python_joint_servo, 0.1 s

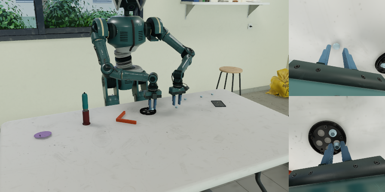R joints 41 3 -68 70 -141 87 -112, 426 20 795, 0 0 -100, 16 99 0, 21. L joints 43 41 -72 91 -125 76 50, 425 212 797, 0 0 -100, 2 -100 0, 34. Torso joints 491. Base. Camera 1935 -759 1491, -85 40 -34, 43 90 1
right.servo_j([0.720, 0.056, -1.190, 1.224, -2.460, 1.510, -1.958])
right.gripper.move(0.021)
left.servo_j([0.748, 0.716, -1.264, 1.583, -2.180, 1.320, 0.872])
left.gripper.move(0.034)
torso.move(0.491)
base.move(0.000, 0.000, 0.000)

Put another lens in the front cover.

right.servo_j([0.713, 0.055, -1.196, 1.210, -2.464, 1.492, -1.962])
right.gripper.move(0.019)
left.servo_j([0.737, 0.704, -1.269, 1.551, -2.189, 1.296, 0.860])
